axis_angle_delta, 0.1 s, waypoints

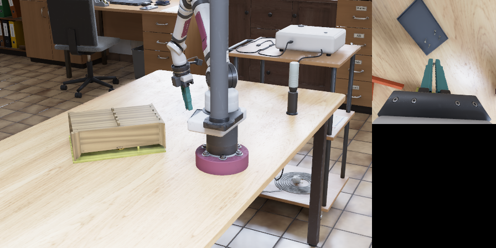R 267 -260 836, -8 -17 -98, -87 49 -1, 6. Camera -715 1460 1517, 47 -81 -35, -87 -49 -2

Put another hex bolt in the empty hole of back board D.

position: 1.9 6.8 3.0; rotation: -0.55 0.33 0.77 9.1; gripper: 0.0
